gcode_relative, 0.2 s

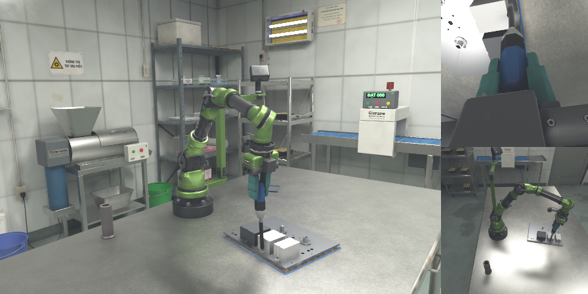R 428 -146 962, -14 10 -99, -24 -97 -6, 30. Camera 948 -901 1259, -65 74 -18, 75 66 -2

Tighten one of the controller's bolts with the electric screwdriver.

G91 G1 X0.0 Y-0.1 Z-6.8 A0.0 B0.0 C0.0 S0.2
